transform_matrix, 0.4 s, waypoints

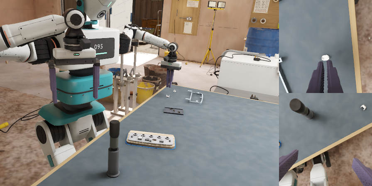R 331 -251 264, 0 0 -100, -36 -93 0, 128. L 133 628 85, 0 0 -100, -96 -28 0, 8. Base. Camera 1008 -716 566, -61 72 -33, 75 66 6
right matrix: 0.933 -0.359 0.002 0.331 -0.359 -0.933 0.000 -0.251 0.002 -0.001 -1.000 0.264; gripper: 0.128
left matrix: 0.284 -0.959 -0.002 0.133 -0.959 -0.284 -0.002 0.628 0.001 0.002 -1.000 0.085; gripper: 0.008
base: 0.000 0.000 0.000

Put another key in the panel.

right matrix: 0.933 -0.359 0.002 0.331 -0.359 -0.933 -0.001 -0.251 0.002 0.000 -1.000 0.264
left matrix: 0.280 -0.960 -0.005 0.129 -0.960 -0.280 0.004 0.635 -0.005 0.004 -1.000 0.066; gripper: 0.009
